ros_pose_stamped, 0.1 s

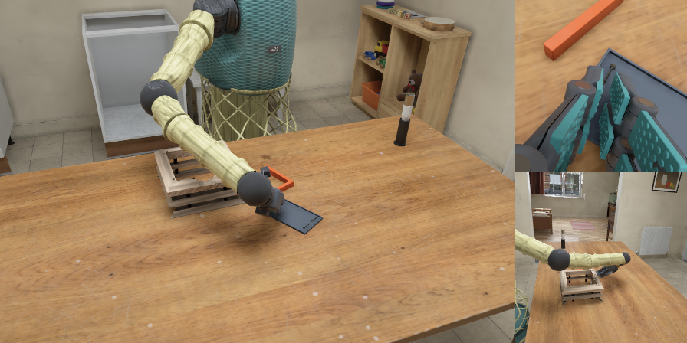R 812 -328 33, -46 54 -70, 77 64 0, 10. Base. Camera 1705 -862 816, -74 39 -54, 46 89 1
pose: {position: {x: 0.8123, y: -0.3278, z: 0.0329}, orientation: {x: -0.390, y: -0.837, z: -0.163, w: 0.348}}
gripper: {position: 0.0099}
base: {forward: 0.0000, left: 0.0000, turn_left: 0.000}

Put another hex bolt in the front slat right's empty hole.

pose: {position: {x: 0.8108, y: -0.3269, z: 0.0334}, orientation: {x: -0.390, y: -0.837, z: -0.162, w: 0.348}}
gripper: {position: 0.0100}
base: {forward: 0.0000, left: 0.0001, turn_left: 0.000}
